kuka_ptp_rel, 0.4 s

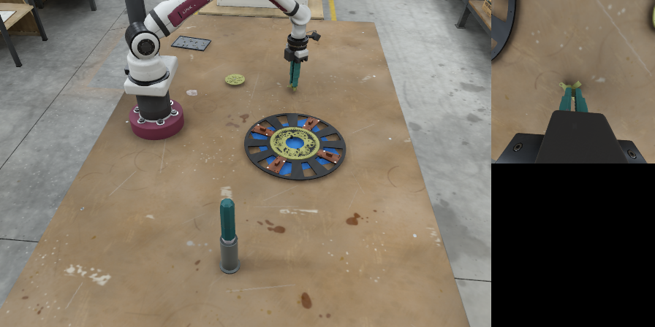R joints -29 56 74 -15 58 159, 437 246 792, 0 0 -100, -57 82 0, 7. Camera 385 -996 1563, -7 72 -69, 100 10 0

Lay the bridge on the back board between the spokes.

PTP_REL {A1 4.65, A2 -6.49, A3 8.34, A4 0.36, A5 -2.05, A6 -25.74}
GRIP(0.0)
